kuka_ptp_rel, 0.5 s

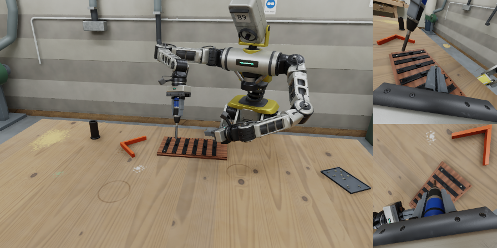R joints 101 42 -99 97 -94 70 71, 533 -158 174, 32 14 -94, -22 -95 -22, 31. L joints 58 22 -68 63 -48 68 -89, 483 -28 89, -24 -92 -32, -97 26 0, 2. Torso joints 348. Base. Camera 1491 453 623, -79 -46 -40, -51 86 1

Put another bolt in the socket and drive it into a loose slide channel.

R: PTP_REL {A1 7.13, A2 -18.18, A3 2.01, A4 -11.07, A5 16.09, A6 16.59, A7 5.26}
R: GRIP(21.5)
L: PTP_REL {A1 0.50, A2 0.42, A3 0.05, A4 1.01, A5 0.03, A6 -0.18, A7 0.98}
L: GRIP(0.0)
SET_torso({t1 -6.6})
